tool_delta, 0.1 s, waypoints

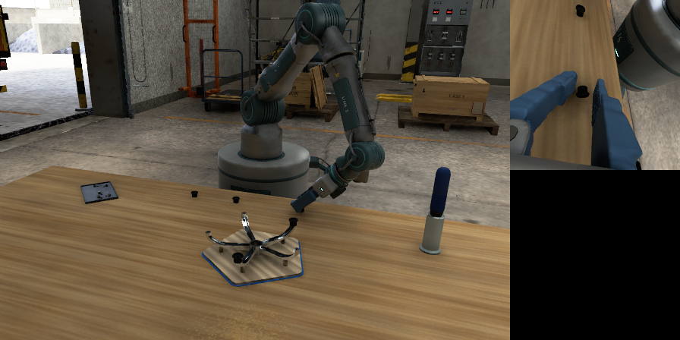R 144 476 1075, -54 70 47, 57 -11 82, 31. Base. Camera 1265, 0 34 94, 100 -1 0

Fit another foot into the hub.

R493497507500500500500 B500499500
